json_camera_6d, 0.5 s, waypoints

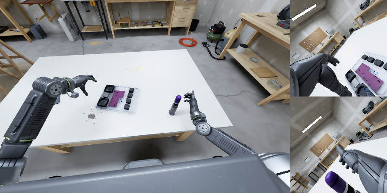R 220 5 617, -77 -51 37, 63 -62 46, 0, tips 54 80 67, 19 67 88, 4 70 93, -11 66 89, -27 57 76. L -309 -53 588, 8 37 92, -32 89 -33, 79, tips 12 7 104, 20 -85 105, 5 -85 105, -8 -34 55, -18 -33 50. Base. Head -6 54. Camera 1452, 0 -59 -81
{"right": {"position": [0.220, 0.005, 0.617], "rotation": [0.006, -0.590, -0.807, 0.635, -0.622, 0.459], "gripper": 0.000, "thumb": [0.054, 0.080, 0.067], "index": [0.019, 0.067, 0.088], "middle": [0.004, 0.070, 0.093], "ring": [-0.011, 0.066, 0.089], "little": [-0.027, 0.057, 0.076]}, "left": {"position": [-0.309, -0.053, 0.588], "rotation": [0.945, 0.264, -0.192, -0.315, 0.890, -0.330], "gripper": 0.079, "thumb": [0.012, 0.007, 0.104], "index": [0.020, -0.085, 0.105], "middle": [0.005, -0.085, 0.105], "ring": [-0.008, -0.034, 0.055], "little": [-0.018, -0.033, 0.050]}, "base": [0.000, 0.000, 0.000], "head": [-0.104, 0.942]}

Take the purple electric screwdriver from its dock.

{"right": {"position": [0.157, -0.011, 0.627], "rotation": [-0.003, -0.592, -0.806, 0.635, -0.624, 0.456], "gripper": 0.000, "thumb": [0.054, 0.080, 0.067], "index": [0.019, 0.067, 0.088], "middle": [0.004, 0.070, 0.093], "ring": [-0.011, 0.065, 0.089], "little": [-0.027, 0.057, 0.077]}, "left": {"position": [-0.310, -0.052, 0.588], "rotation": [0.945, 0.263, -0.194, -0.316, 0.890, -0.330], "gripper": 0.079, "thumb": [0.012, 0.007, 0.104], "index": [0.020, -0.085, 0.105], "middle": [0.006, -0.085, 0.105], "ring": [-0.008, -0.034, 0.055], "little": [-0.018, -0.033, 0.050]}, "base": [0.000, 0.000, 0.000], "head": [-0.104, 0.943]}
